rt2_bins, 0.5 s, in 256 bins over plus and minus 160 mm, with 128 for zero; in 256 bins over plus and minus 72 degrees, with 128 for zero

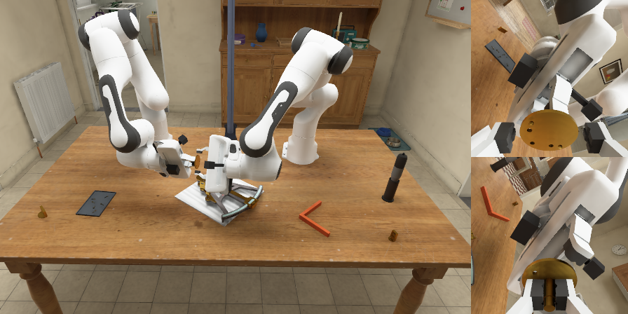R 478 -122 235, 21 98 4, 39 -12 91, 9. L 483 -100 237, -22 -97 -4, -50 8 86, 62. Camera 1387 28 822, -85 0 -53, -1 100 1

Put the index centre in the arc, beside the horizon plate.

0 128 128 128 128 128 128 255 128 128 128 128 128 128 118
